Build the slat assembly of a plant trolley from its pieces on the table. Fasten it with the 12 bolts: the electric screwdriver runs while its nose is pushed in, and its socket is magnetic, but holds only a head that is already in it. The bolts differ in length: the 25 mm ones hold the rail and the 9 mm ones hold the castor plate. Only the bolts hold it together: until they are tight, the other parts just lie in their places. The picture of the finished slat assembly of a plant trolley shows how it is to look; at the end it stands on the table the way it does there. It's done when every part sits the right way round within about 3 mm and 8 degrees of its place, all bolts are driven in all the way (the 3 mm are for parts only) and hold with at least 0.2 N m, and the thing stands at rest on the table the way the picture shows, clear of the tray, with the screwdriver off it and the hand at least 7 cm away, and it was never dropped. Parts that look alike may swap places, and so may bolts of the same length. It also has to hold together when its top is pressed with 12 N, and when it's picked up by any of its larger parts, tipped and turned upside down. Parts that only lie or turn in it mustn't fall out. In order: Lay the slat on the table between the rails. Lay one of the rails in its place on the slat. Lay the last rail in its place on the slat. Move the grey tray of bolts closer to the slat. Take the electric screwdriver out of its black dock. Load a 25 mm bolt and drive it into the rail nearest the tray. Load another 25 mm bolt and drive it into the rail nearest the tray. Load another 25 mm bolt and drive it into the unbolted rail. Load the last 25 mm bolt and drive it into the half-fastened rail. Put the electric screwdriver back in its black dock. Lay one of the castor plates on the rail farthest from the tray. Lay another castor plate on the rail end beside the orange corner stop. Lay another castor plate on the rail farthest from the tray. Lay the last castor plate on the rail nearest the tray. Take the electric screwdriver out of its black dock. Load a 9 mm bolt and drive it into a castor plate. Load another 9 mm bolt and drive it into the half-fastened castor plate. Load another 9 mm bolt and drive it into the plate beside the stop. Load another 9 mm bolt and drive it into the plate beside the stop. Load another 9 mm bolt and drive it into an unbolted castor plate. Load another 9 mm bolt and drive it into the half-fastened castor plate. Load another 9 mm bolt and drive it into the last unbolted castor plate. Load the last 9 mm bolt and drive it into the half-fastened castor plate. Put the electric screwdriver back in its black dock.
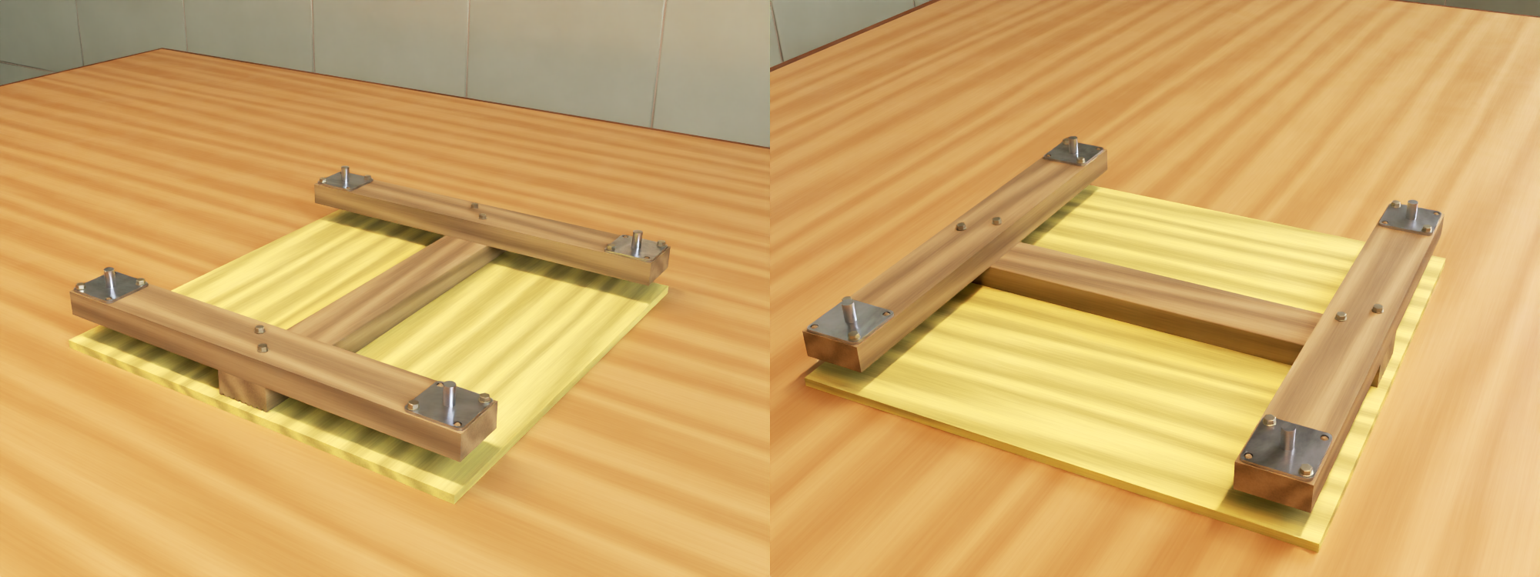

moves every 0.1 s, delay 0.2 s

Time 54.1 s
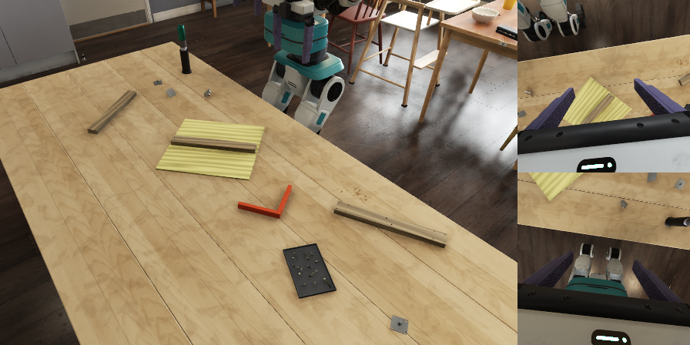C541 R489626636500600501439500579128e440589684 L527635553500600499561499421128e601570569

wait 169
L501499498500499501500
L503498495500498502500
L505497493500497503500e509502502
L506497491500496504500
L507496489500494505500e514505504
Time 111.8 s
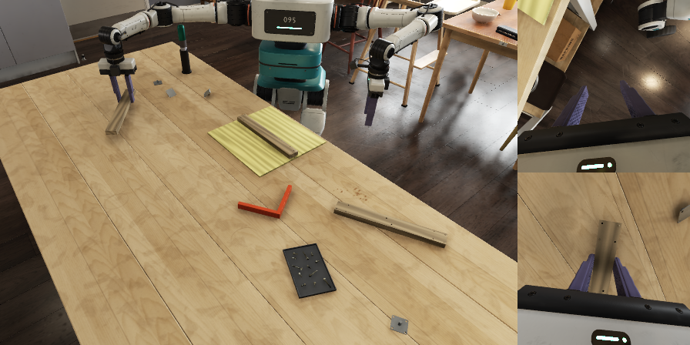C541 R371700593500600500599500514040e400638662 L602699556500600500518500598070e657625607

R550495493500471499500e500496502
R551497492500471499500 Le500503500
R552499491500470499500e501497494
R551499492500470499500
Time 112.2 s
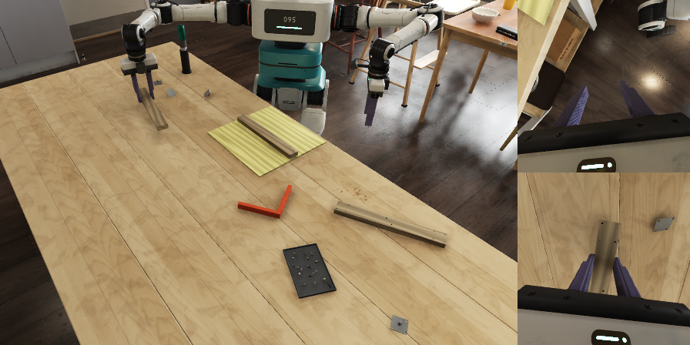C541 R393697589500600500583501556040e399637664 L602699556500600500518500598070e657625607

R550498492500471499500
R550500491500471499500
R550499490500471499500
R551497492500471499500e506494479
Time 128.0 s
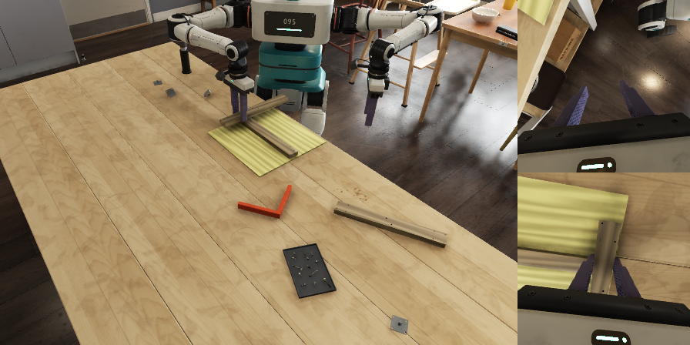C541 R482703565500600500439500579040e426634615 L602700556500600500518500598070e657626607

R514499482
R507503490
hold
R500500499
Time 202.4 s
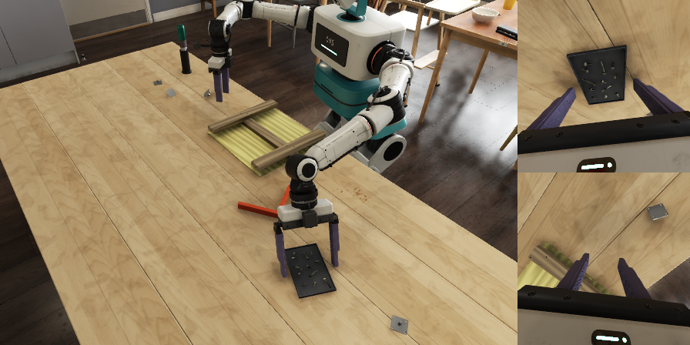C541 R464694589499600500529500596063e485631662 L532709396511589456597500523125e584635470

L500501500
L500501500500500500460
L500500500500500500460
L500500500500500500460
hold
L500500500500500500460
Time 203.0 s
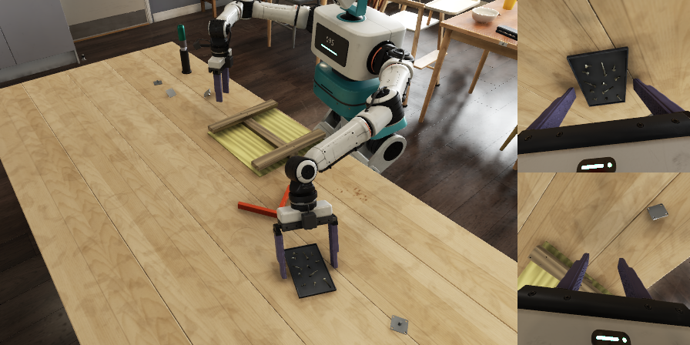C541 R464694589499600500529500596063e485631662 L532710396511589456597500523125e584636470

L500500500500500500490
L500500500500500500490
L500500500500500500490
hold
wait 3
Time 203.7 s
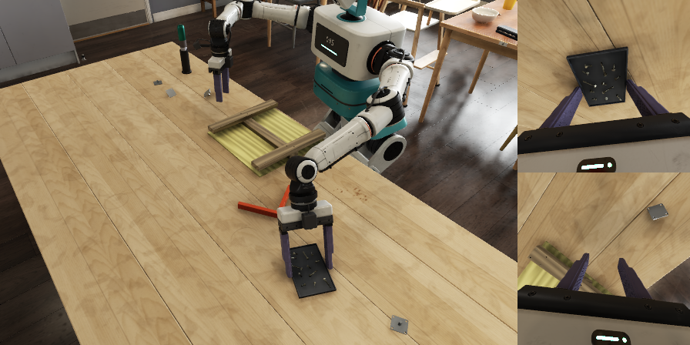C541 R464694589499600500529500596063e485631662 L532710396510589456597500523096e584635470

hold
hold
hold
hold
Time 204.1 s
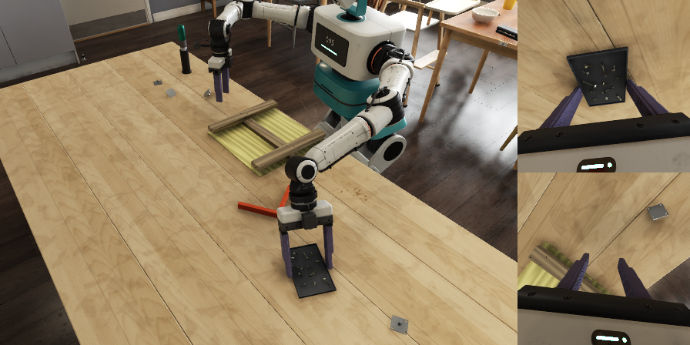C541 R464694589499600500529500596063e485631662 L532710396510589456597500523096e584636470

hold
hold
L500499500
L500497500
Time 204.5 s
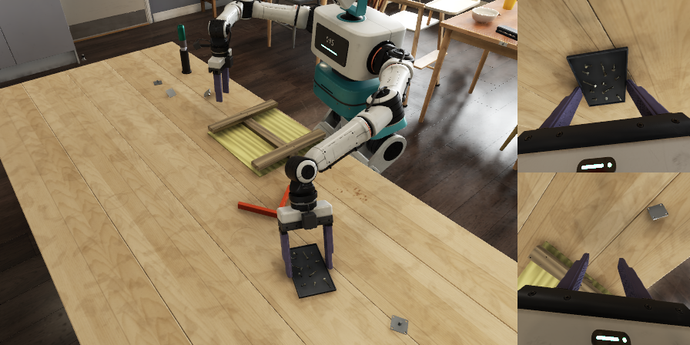C541 R464694589499600500529500596063e485631662 L532710396510589456597500523096e584636470

L500493503
L502488507500502500500
L504484515500504500500
L506482525500505500500
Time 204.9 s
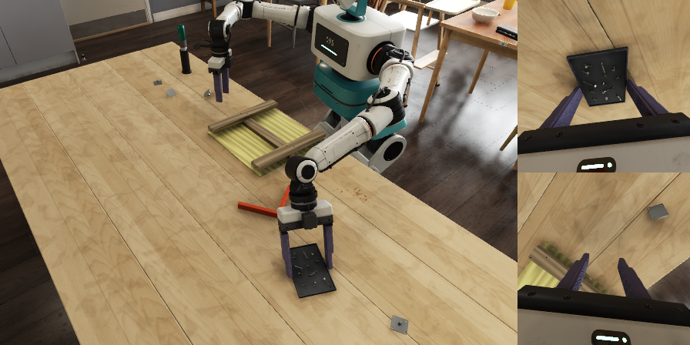C541 R464694589499600500529500596063e485631662 L532710397511589456597499522096e587634469

L507484531500506501500
L508487533500506501500
L509491535500507500500
L509493537500507499500
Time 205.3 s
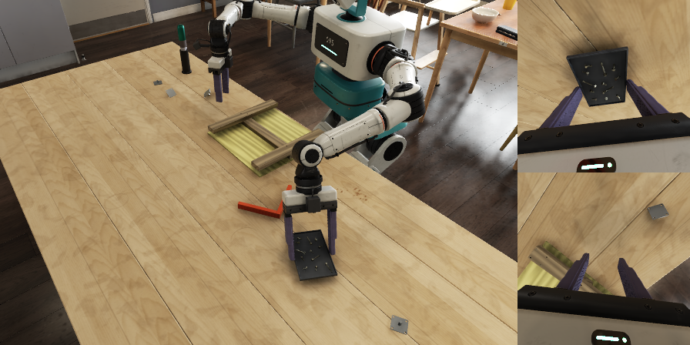C541 R464694589500600500529500596063e485631662 L535705406507589455599500515096e598629467

L509495538500507500500
L509496539501507500500
L509497539501507500500
L508497539500508500500
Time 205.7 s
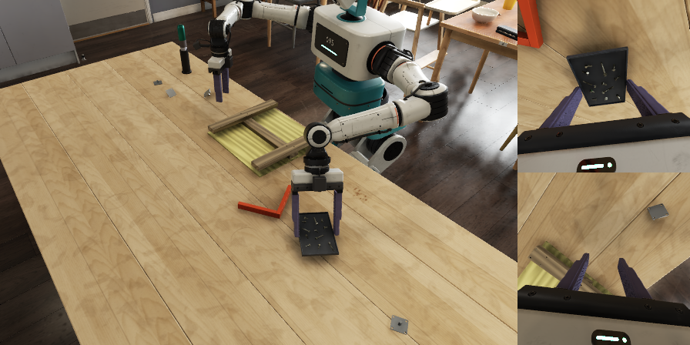C541 R464694589500600500529500596063e485631662 L540703424501589454600500503096e614629466

L509498538500508500500
L510498537500507500500
L510498537500507500500
L510497537500507500500
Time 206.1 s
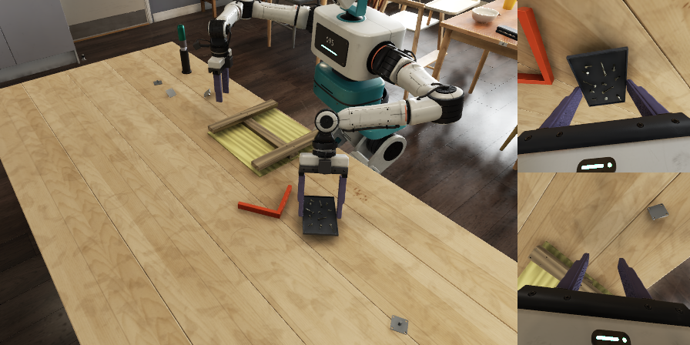C541 R464694589500600500529500596063e485631662 L544703439496589454600500492096e621631466

L510499536500507500500
L509501535500507499500
L507504533500507499500
L506506528500506500500
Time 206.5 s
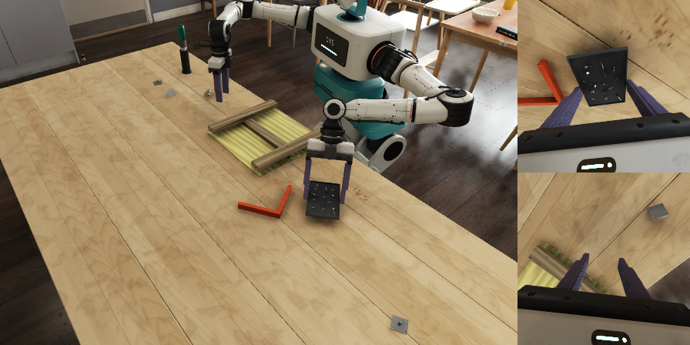C541 R464694589499600500529500596063e485631662 L549704457490589455598501480096e628634467

L505508521501504500500
L503508513500503500500
L502506507500502500500
L501504503
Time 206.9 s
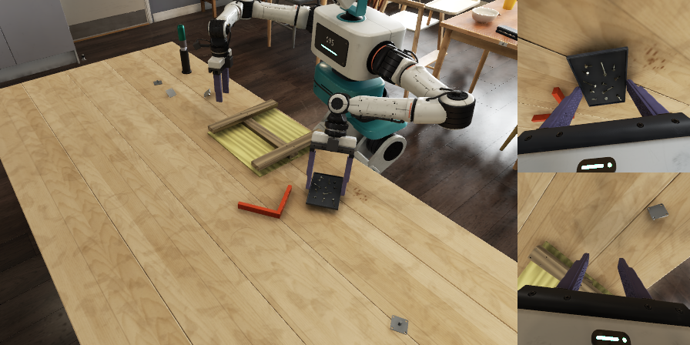C541 R464694589499600500529500596063e485631662 L552708467487589456596500472096e628635467

L500502501
L499500501
L500499501
hold
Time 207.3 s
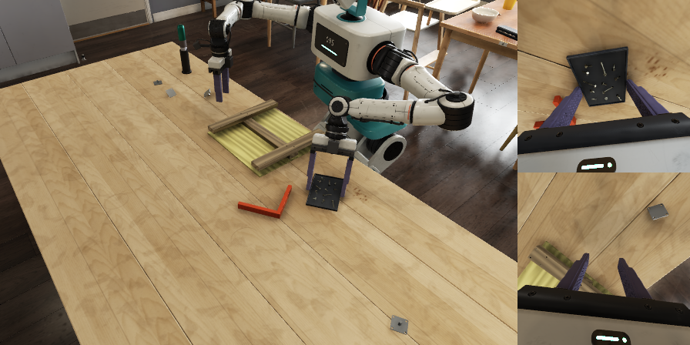C541 R464694589499600500529500596063e485631662 L552710468487589456596500471096e628635466

hold
hold
hold
hold
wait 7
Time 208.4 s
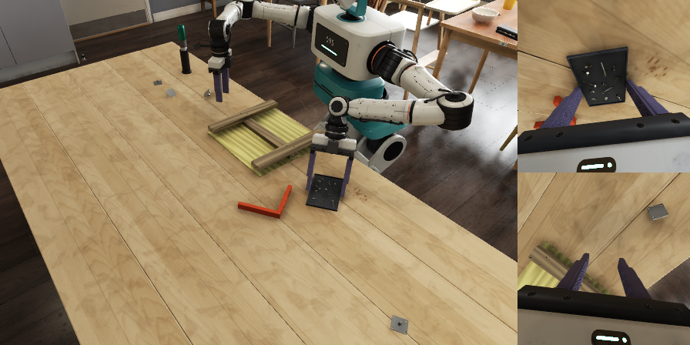C541 R464694589499600500529500596063e485631662 L552710468487589456596500471096e628635466

hold
hold
hold
hold
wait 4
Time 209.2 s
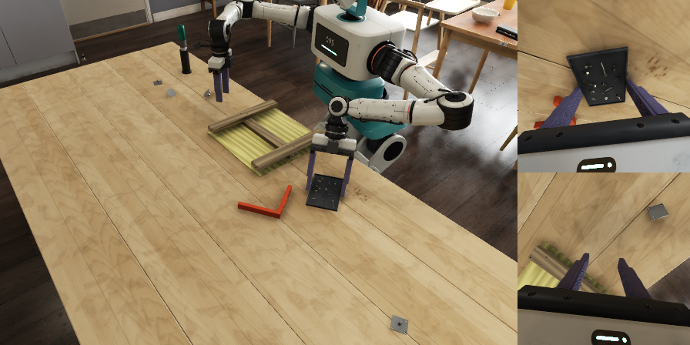C541 R464694589499600500529500596063e485631662 L552710468487589456596500471096e628636466

hold
hold
hold
hold
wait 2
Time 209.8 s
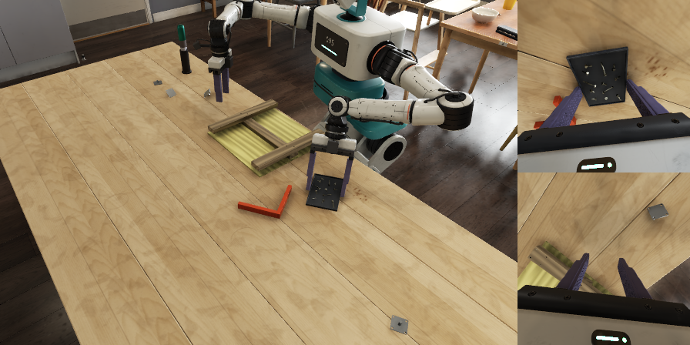C541 R464694589499600500529500596063e485631662 L552710468487589456596500471096e628636466

hold
hold
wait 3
L500502500500500500528
hold
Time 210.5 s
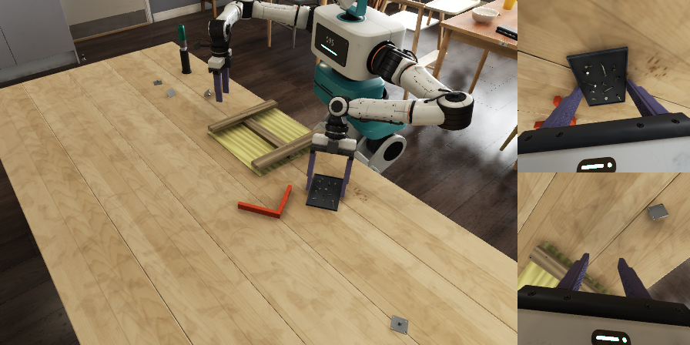C541 R464694589499600500529500596063e485631662 L552710468487589456596500471096e628636466

hold
L500502500
hold
hold
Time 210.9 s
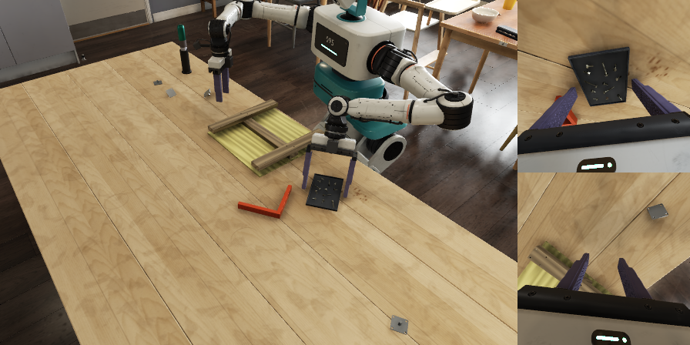C541 R464694589499600500529501596063e485631662 L551710469487589456596500471123e627635466

L501498499
L501488499
L500478499
L500475500
L500479501
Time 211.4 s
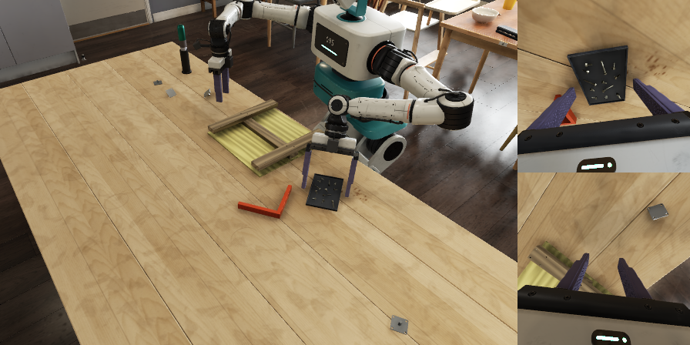C541 R464694589499600500529500596063e485631662 L552707468487589456596500471124e629635467

L500489500
hold
hold
hold
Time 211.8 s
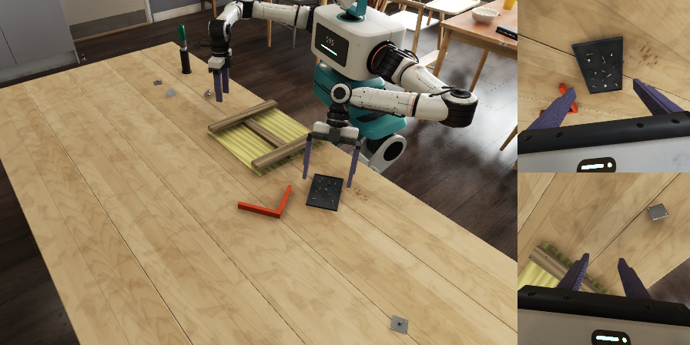C541 R464694589499600500529500596063e485631662 L552700469487589456596500471124e629634467

B500500501
R500500497500499500500 L503500499 B502500509
R501500489500498500500 L511500497500498500500 B504500526
R504500477500495500500 L522500493500495501500 B507500543
R506500472500494500500 L529501492500494501500 B509501552
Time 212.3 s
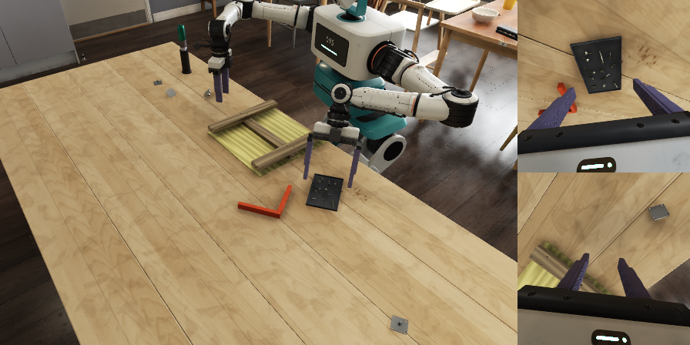C541 R464694585499600499526501597063e482631656 L555700467488589456596500474124e636635468

R506500477500495500500 L524501496500495500500 B509501552
L511500499 B508500544
R497500505500501501500 L495499501500501499500 B505500529
R492500519500504501500 L479499502500504499500
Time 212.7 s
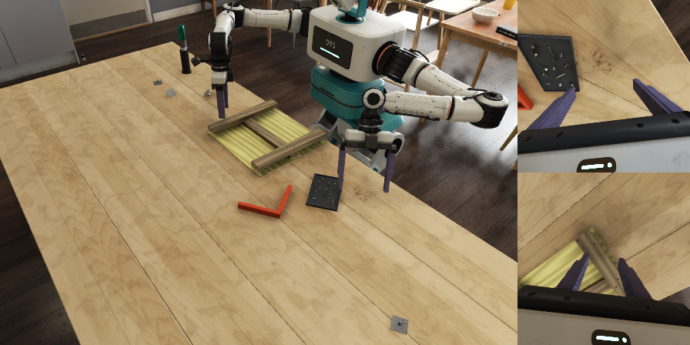C541 R469694553500600500503500600063e473631627 L584700459497589454600501496124e661641478

R490500526499506500500 L471500502500505500500
R491500524499506500500 L474500503500505500500
R495500514 L485500502
L495500500500501500500
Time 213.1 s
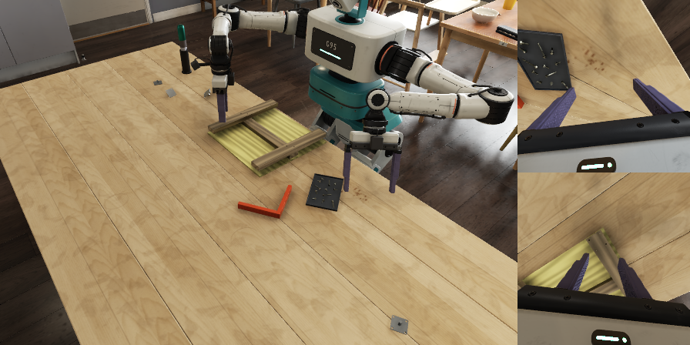C541 R467694555499600500505500600063e471631631 L580700459497589454600500495124e656637475

R500499501 L498500499
hold
R500500500 L500500500
hold
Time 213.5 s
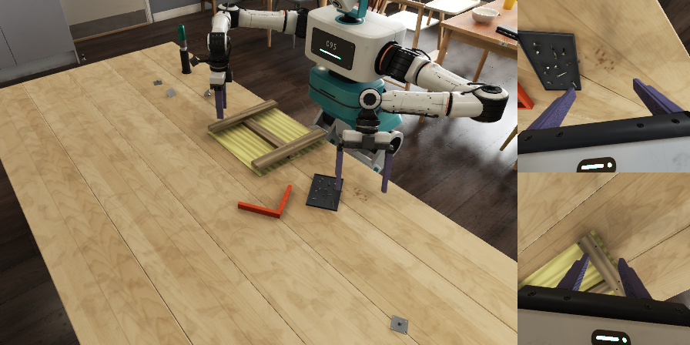C541 R466694559499600499508501600063e470631635 L576700459496589454600500492124e652635473

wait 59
R499499502500500500509
R497498507500501501500
R494496515501502502500
R490493525502503503500
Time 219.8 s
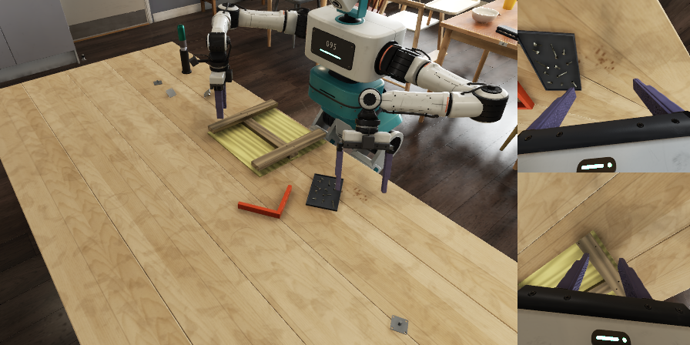C541 R465693560499600500508501600063e470631636 L576700459496589454600500492124e652635473

R487491534503504505500
R484489541504505506500
R482487547504506506500
R482486550504506507500
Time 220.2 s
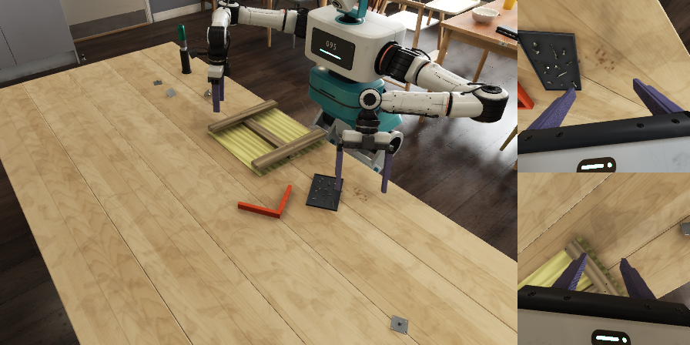C541 R461690572492600503513498599072e471629647 L576700459496589454600500492124e652635473

R481485551504506507500
R481485550504506507500
R481485549504506507500e511497533
R481485551504506507500
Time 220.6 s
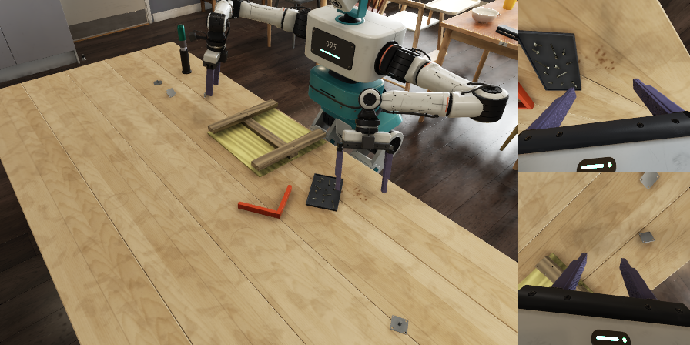C541 R454685592484598508522495597072e473629660 L576700459496589454600500492124e652635473

R481486552504506508500
R481487551504506508500
R482486551504506508500
R483486552503506508500
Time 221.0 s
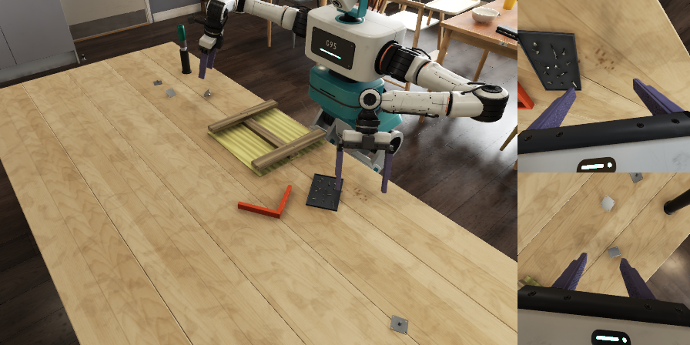C541 R445678614474595515531493595072e479629676 L576700459496589454600500492124e652634473

R484487551503506508500
R484488548503505508500
R483487546503505508500
R482485549503506508500
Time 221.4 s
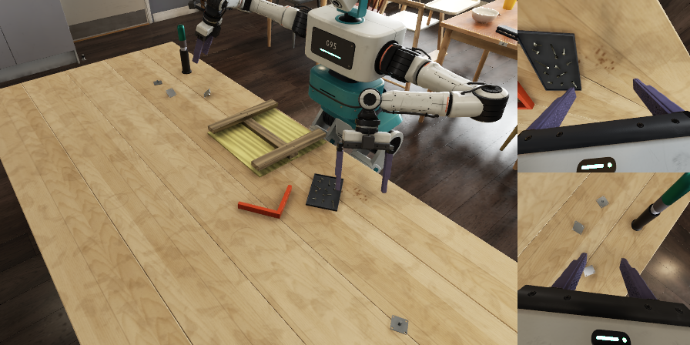C541 R437671640463590523541494591072e490635692 L576700459496589454600500492124e652634473

R480487550503506509500
R479491549502505509500
R479495544502504508500
R479498536502504506500e511510509
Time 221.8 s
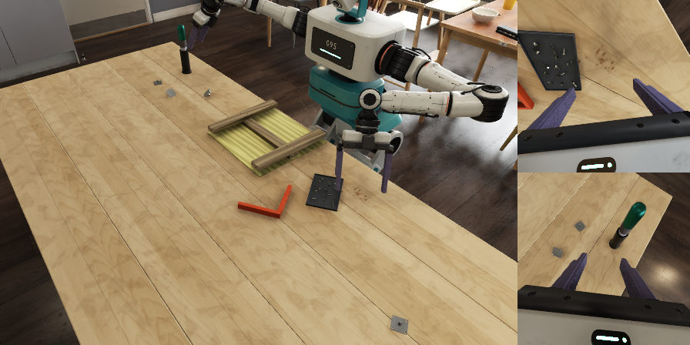C541 R429666662454584529549497587072e499639701 L576700459496589454600500492124e652634473

R483501525501503504500
R488503514501501503500
R493503507
hold
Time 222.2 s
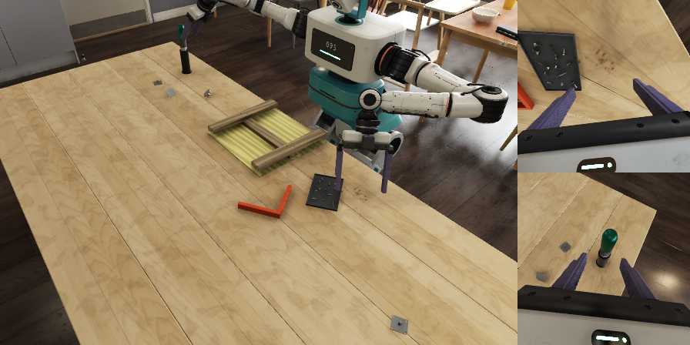C541 R421665676449580533554499584072e503642704 L576700459496589454600500492124e652635474

hold
hold
hold
hold
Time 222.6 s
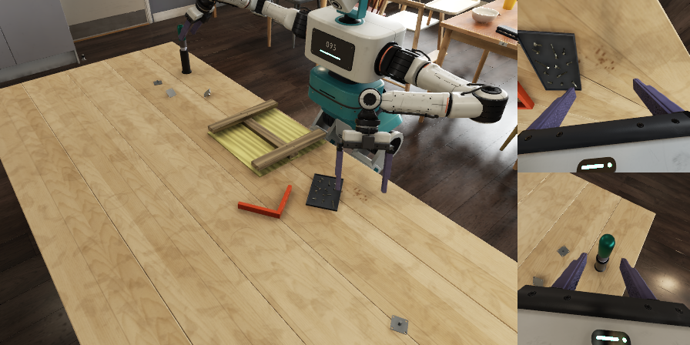C541 R420666677448579533553499585072e503642704 L576700459496589454600500492124e652635473

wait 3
R499501500
R496505503
R492510506
R489515508
R488518508
R488520508
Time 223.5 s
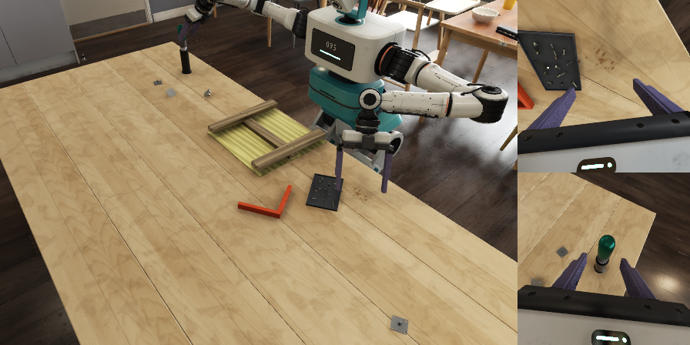C541 R418668678449579533553499585072e504642704 L576700459496589454600500492124e652635473

R488519506
R491513505
R494507503
hold
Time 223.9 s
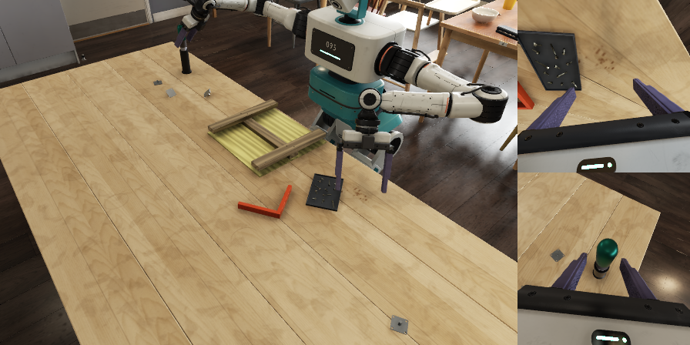C541 R412678682449579533554499584072e504643705 L576700459496589454600500492124e652635473

hold
R500500499500500500460
R500500500500500500460
R500500500500500500460
hold
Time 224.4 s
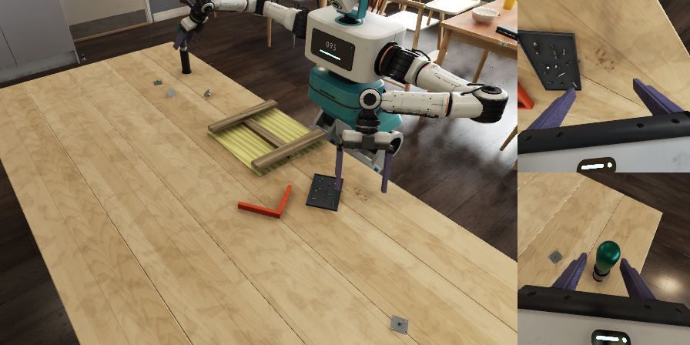C541 R411679683449579533554499584072e504643705 L576700459496589454600500492124e652635473

R500500500500500500460
R500500500500500500468
hold
hold
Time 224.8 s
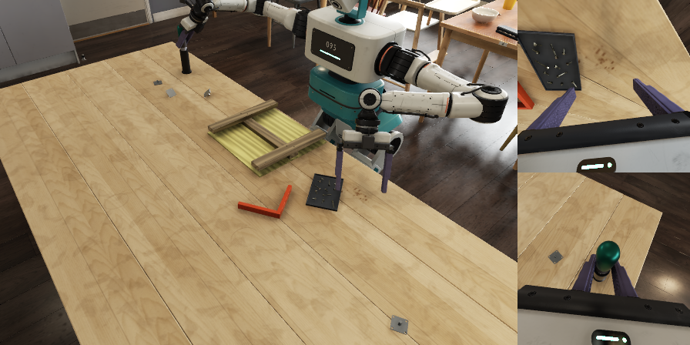C541 R411679683449579533554499584032e504643705 L576700459496589454600500492124e652635473

hold
hold
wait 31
L499500501500498501460
R500497500 L498500502501494503460
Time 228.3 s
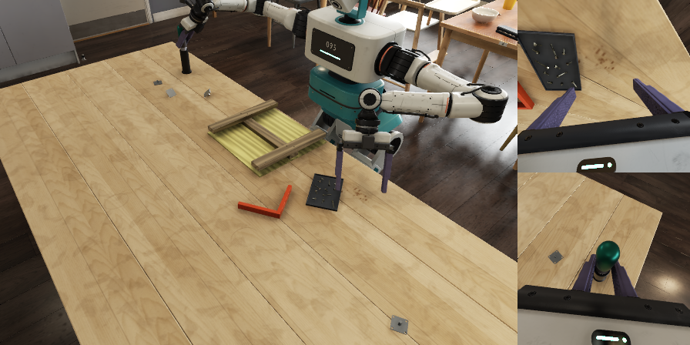C541 R411679683449579533554499584032e504643705 L576700459496589454600500492124e652635473

R500492500 L497501504503489505460
R500482500 L495501507504481509500
R500472500 L493501509505475511460
R500463501 L493502509506471513460
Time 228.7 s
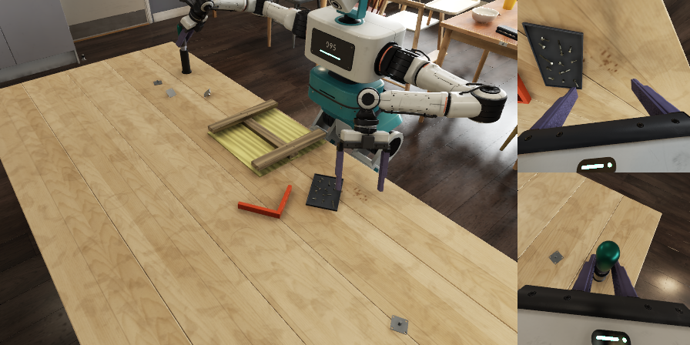C541 R411677683449579533553499585032e504643704 L575700460497590456600506505105e651635473

R500459501 L493502509507468514460
R500460499 L493502510507466513460
R500463499 L493502511506466512460e491494497
R500468499 L493501511506466512460
